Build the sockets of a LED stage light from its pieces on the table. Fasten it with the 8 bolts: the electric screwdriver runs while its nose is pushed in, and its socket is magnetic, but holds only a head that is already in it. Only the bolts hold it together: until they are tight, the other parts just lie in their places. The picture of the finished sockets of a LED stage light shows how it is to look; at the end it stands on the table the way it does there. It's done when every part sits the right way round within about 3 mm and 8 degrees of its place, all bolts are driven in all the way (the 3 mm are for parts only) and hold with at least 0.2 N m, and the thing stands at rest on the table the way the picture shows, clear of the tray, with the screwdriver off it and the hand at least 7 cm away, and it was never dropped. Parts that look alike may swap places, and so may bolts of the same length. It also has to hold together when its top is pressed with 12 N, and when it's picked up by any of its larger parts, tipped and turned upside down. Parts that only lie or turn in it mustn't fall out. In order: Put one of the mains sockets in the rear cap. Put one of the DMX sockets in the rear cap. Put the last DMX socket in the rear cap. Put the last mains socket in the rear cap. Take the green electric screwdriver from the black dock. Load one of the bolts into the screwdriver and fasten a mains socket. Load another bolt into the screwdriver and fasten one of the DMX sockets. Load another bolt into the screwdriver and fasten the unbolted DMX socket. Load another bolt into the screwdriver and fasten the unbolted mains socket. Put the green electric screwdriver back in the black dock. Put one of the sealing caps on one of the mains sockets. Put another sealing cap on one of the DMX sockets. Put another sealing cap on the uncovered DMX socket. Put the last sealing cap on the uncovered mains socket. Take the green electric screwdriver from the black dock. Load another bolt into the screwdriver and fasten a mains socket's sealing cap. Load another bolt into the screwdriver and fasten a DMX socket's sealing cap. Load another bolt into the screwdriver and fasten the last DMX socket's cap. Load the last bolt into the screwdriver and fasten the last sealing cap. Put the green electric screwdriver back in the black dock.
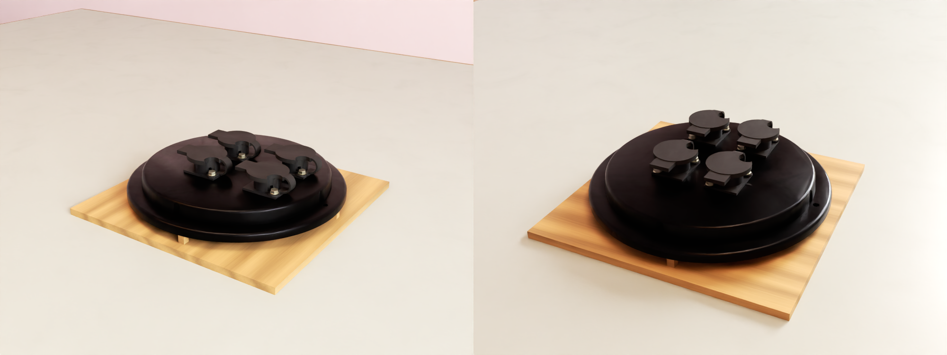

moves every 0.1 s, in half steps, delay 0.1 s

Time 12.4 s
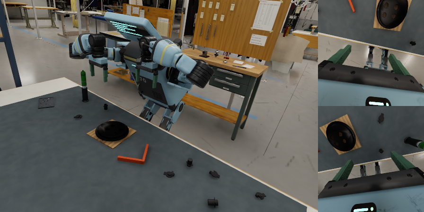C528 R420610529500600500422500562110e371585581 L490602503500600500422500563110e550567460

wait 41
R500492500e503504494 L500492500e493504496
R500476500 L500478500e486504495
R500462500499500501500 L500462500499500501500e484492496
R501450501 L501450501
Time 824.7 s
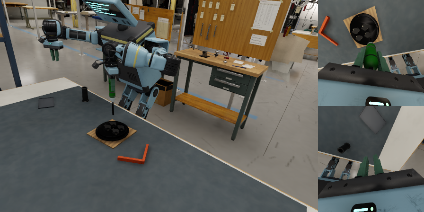C528 R332606587500600500401500514016e315573659 L441611504501600500458501591033e514571500

L437486572
L438486574500502500500
L437488575
L435488574
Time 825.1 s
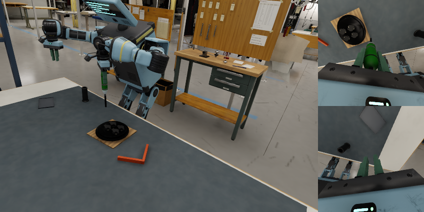C528 R332607587500600500401500514016e315573659 L427608520501600500459500591033e496568498

L437488575501502501500e415482509
L441486579
L443482580499502501500
L438478579
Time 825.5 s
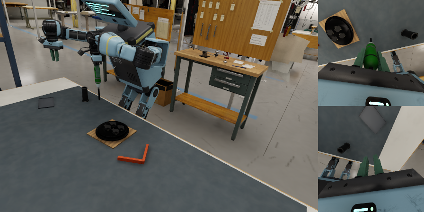C528 R331606587500600500401500514016e314573659 L413606537501600500460500592033e477564502

L435482577
L438486574501502501500
L440490572e424482542
L440490572
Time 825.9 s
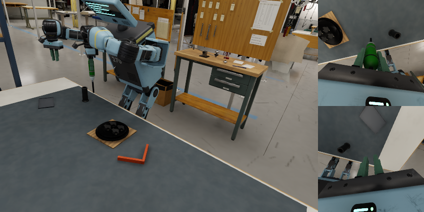C528 R331607587500600500401500514016e314573659 L400603554501600500461500592033e458560510

L438486574500502500500
L435484574
L441488568
L450496557500502503500
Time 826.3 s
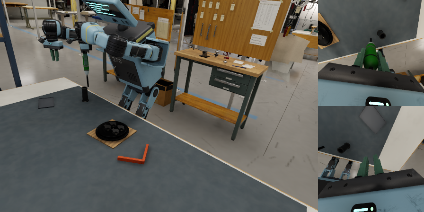C528 R331607587500600500401500514016e314573659 L386600570501600500462500592033e442557523

L462504544
L474510531e476498529
Re501496501 L487512518500500500500
L496510507e496500504
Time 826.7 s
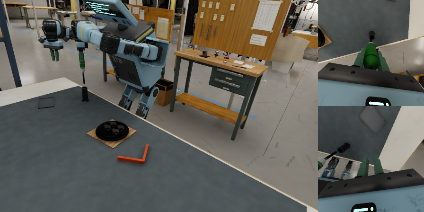C528 R331605587500600500401500514016e315571659 L378601579500600500463500593033e436557530

L503512500
L500494500
hold
hold
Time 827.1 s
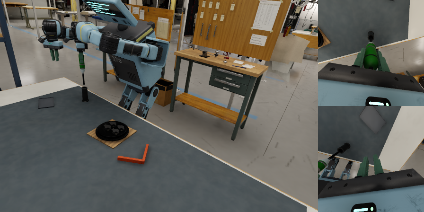C528 R332606587500600500401500514016e315573659 L378603580500600500463500593033e436558530

hold
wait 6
L500502500
L501506499
L501516499
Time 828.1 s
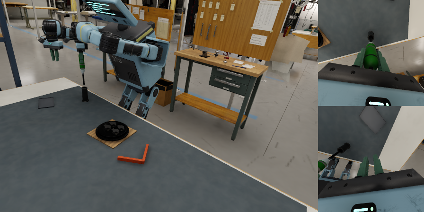C528 R332606587500600500401500514016e315573659 L378604580500600500463500593033e436558529

L499526499
L499536501
L499544501
L500550500
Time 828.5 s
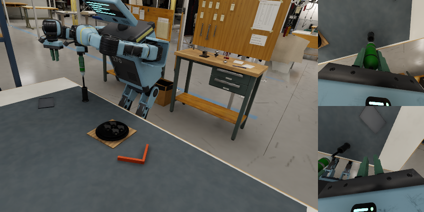C528 R331607587500600500401500514016e315573659 L378611579500600500462500593033e435563529

L504552498
L504554498
L501554499e500524497
L499548499
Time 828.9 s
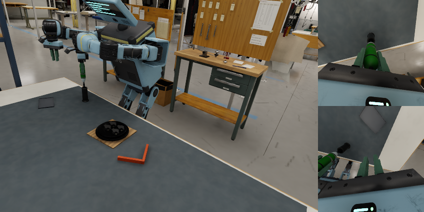C528 R332606587500600500401500514016e315573659 L378623579500600500463500593033e435569528

L497540500
L499530501
L500518500
L501510499
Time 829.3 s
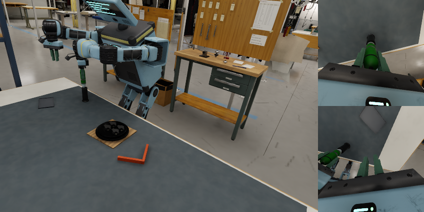C528 R331607587500600500401500514016e315573659 L378631579500600500463500593033e435573528

hold
hold
hold
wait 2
L497504500
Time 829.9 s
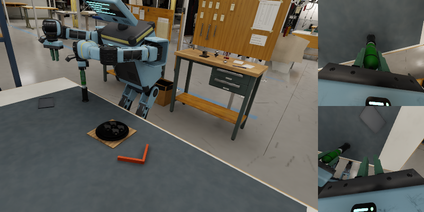C528 R332606587500600500401500514016e315573659 L378632579500600501463500593033e435574528

L497508500
L500496500
hold
L499496499
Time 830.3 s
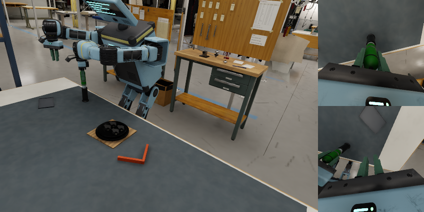C528 R331607587500600500401500514016e315573659 L378632579500600500463500593033e435574528

hold
hold
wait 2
L499500499499500501529
hold
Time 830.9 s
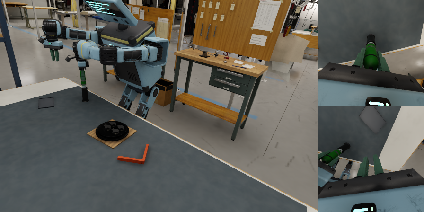C528 R332606587500600500401500514016e315573659 L378632579500600500462500593038e435574528

hold
hold
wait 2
L500498500
L500492500
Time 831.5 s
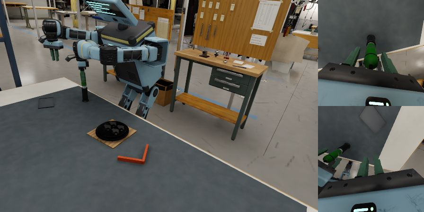C528 R332606587500600500401500514016e315573659 L378632579500600500463500593062e435573528

L501480501
L504468501
L503454500
L499442501
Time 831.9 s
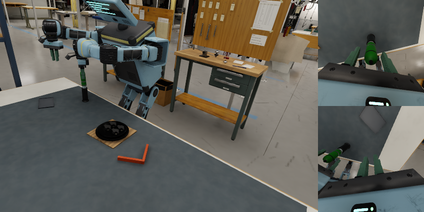C528 R332606587500600500401500514016e315573659 L378627579500600500462500593062e435570527

L499434501
L499432504
L497436503e500462508
L499448499
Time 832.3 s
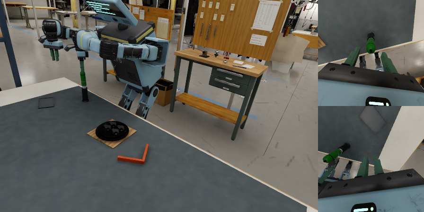C528 R332606587500600500401500514016e315573659 L378612580500600500463500593062e435562529

L498462496
L499476499
L499486501
L499494501
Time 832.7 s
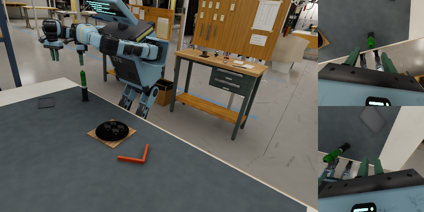C528 R332607587500600500401500514016e315572659 L378605579500600500463500593062e436559530

hold
hold
hold
hold
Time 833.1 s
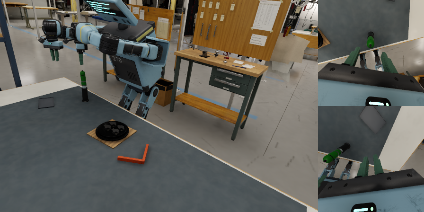C528 R332606587500600500401500514016e315572659 L377604579500600500463500593062e436559530

hold
hold
hold
hold
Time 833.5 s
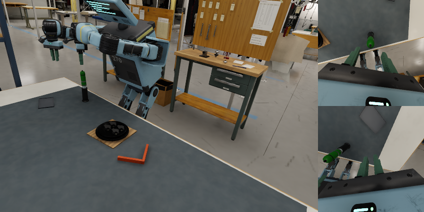C528 R332606587500600500401500514016e315572659 L377604579500600500463500593062e436559530

hold
hold
hold
hold
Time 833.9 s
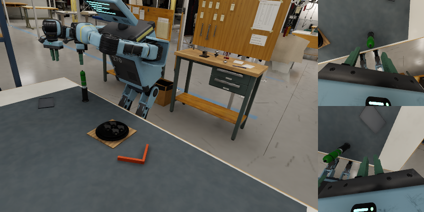C528 R332606587500600500401500514016e315572659 L377604579500600500463500593062e436559530

done
